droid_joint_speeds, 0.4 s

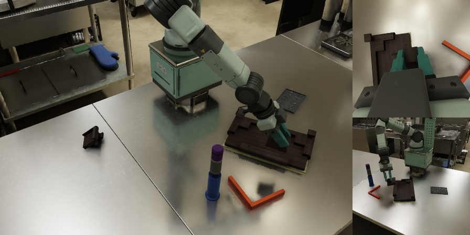R joints 47 60 51 110 -56 11 -1, 544 -12 155, 42 43 -80, 58 -81 -13, 28. Camera 972 -708 882, -63 42 -65, 56 83 0

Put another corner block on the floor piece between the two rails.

[-1.21, -0.17, -1.25, -0.08, 0.57, -1.11, 0.14, 1.00]
